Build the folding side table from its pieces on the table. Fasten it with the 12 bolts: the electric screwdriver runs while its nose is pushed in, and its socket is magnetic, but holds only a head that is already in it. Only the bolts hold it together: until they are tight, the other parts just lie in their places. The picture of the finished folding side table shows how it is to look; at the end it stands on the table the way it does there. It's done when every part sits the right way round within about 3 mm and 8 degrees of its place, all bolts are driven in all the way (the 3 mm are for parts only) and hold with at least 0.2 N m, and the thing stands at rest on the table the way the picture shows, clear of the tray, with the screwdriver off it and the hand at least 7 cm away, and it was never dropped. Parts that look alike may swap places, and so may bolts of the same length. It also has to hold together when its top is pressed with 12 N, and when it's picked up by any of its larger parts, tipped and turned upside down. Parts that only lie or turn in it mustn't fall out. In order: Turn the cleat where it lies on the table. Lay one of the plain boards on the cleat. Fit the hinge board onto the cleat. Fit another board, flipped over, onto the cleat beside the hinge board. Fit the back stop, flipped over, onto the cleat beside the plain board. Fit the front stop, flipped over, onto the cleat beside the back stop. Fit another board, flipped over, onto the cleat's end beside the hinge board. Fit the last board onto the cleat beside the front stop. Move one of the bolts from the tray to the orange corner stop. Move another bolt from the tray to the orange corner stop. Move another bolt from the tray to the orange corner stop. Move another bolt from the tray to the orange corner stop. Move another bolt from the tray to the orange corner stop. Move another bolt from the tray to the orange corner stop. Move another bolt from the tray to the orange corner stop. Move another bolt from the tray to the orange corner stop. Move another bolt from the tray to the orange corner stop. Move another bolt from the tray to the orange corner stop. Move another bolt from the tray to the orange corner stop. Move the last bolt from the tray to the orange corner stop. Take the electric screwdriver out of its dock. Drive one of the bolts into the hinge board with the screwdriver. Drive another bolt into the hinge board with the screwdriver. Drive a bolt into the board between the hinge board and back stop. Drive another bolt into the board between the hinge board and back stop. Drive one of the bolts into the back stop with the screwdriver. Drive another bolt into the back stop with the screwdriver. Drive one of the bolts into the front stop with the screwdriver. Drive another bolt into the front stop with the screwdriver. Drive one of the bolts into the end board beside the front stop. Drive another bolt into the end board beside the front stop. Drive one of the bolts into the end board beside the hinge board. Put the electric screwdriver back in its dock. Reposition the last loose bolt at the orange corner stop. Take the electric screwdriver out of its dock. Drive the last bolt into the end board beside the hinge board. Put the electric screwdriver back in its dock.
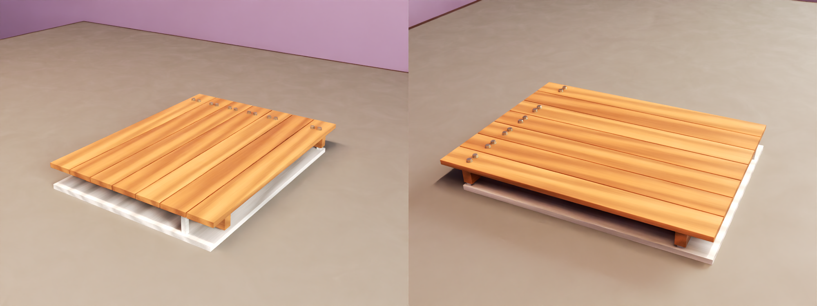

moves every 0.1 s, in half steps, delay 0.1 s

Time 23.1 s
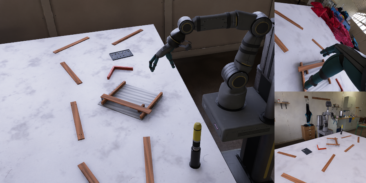C538 R516693540500600500402500483080t513490603i518589604m503589605e619651551

R498500500
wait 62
R498498502
R498486502e500486500
R498468502e500468500
R498450500e500448500
R498436500e500434500
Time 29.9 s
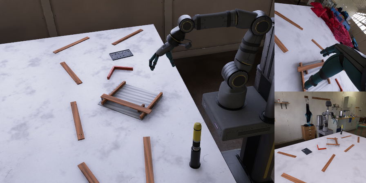C538 R516690540500600500402500483080t513490603i518589604m503589605e619649551

R498432500e500430500
R498438500e500434500
R498454500
hold
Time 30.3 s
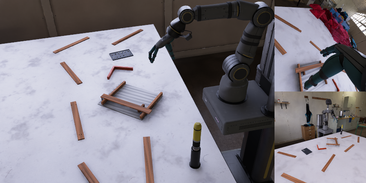C538 R516680540500600500402500483080t513490603i518589604m503589605e619640551

hold
hold
hold
hold
hold
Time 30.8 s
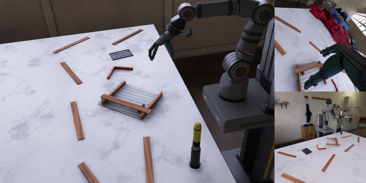C538 R516678540500600500402500483080t513490603i518589604m503589605e619637551

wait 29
Rt500501500i500499500m500499500
R492506505500498500500t500502500
R484516507500496498500t500503501i500498501m500497500
R469536514502492496500i500498501m500497500
R451558521504486496500
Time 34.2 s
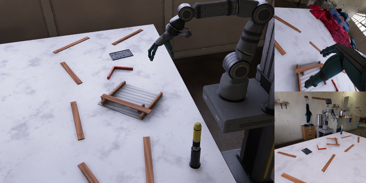C538 R515679540500600500402500482080t513492604i518588605m503587605e619636551

R438576528504482496500
R430584533502480496500
R426590537502480496500
R424592537502480498500
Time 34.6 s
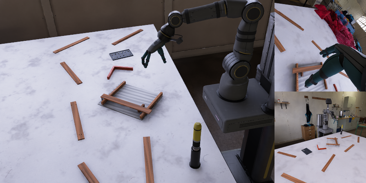C538 R505692545503600502404504471080t513493604i518586605m503586605e605634550

R424596537502482498500
R424596535500484500500
R426594533500484500500
R424592531498486502500
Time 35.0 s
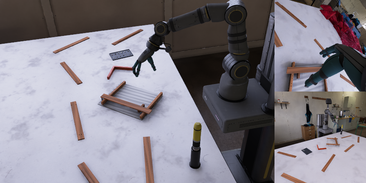C538 R495705550504600502407505463080t513493604i518586605m503586605e592635549

R424592531498486502500
R424592533496488504500
R424594533496490504500
R424594533496492504500
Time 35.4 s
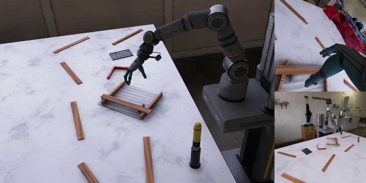C538 R482721556504600502410504456080t513493604i518586605m503586605e571642549

R426592533498494504500
R428588533498494506500
R440574530
R453556523
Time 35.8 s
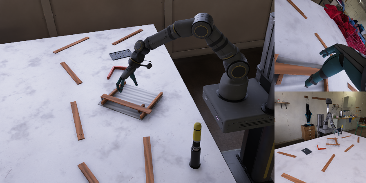C538 R472733560502600501412502453080t513493604i518586605m503586605e560649551

R471534514498500504500
hold
R494506502
hold
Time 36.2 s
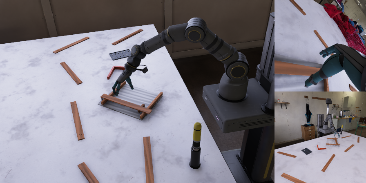C538 R467739562500600500412500452080t513493604i518586605m503586605e554655554

hold
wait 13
R500504502
R500512502500502500500
R500528500500506500500
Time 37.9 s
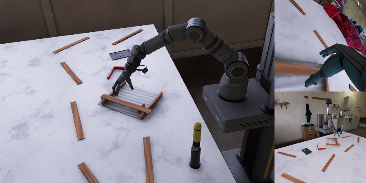C538 R467740562500600500412500453080t513493604i518586605m503586605e554656554

R500552498500512500500
R500570498500516500500
R500582500500520500500
R500582502500520500500
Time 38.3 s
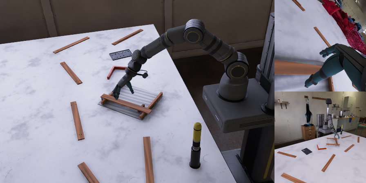C538 R467749562500600500409500459080t513493604i518586605m503586605e551658555

R498570500500518500500
R498556500500514500500
R498540500
R500524502500506500500
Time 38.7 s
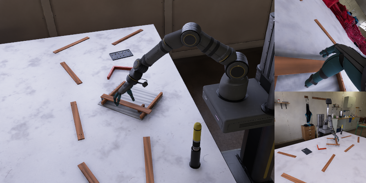C538 R467758562500600500406500466080t513493604i518586605m503586605e549662556

R500514502
hold
hold
hold
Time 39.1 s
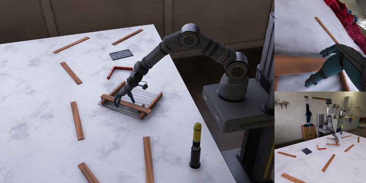C538 R467761562500600500405500468080t513493604i518586605m503586605e548663557

R500498500
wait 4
R500500500500502500500
R500500502500506500500
R500498502500516500500
R500498500500528500500
R500498500500538500500
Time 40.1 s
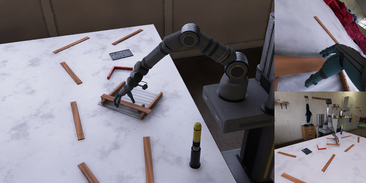C538 R467760563500600500404500472080t513493604i518586605m503586605e548662556

R498498498500544500500
R498500500500548500500
R496500500500550500500
R494500502500552500500
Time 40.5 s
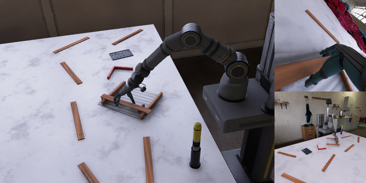C538 R467760562500600499400500492080t513493604i518586605m504586605e549661553

R490500505500552500500m499499500
R486500505502554500500i500501499m498499500
R484500505502554500500t505506502i500498500m497497500
R482498503502554500500t506512503i500495501m498495500
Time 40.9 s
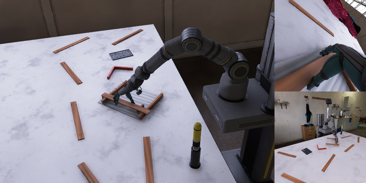C538 R465761563501600499402501522080t506491603i518585606m506588605e547664538

R482498505502554502500t507519504i500492502m497492501
R482498507502554502500t507515503i500496500m497493501
R485498509502556502500t506509502i500501499m497494501
R487498511502556502500t506504502i500505499m497494501
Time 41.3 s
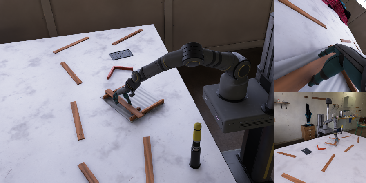C538 R463761564501600499412501547069t507500605i518575608m506588605e547675522

R487498511502556502500t506501501i500507499m498495501
R489500511502554502500t505500501i500507499m498496501
R491500513502554502500
R495500514502554502500t504504501i500501500m498496500
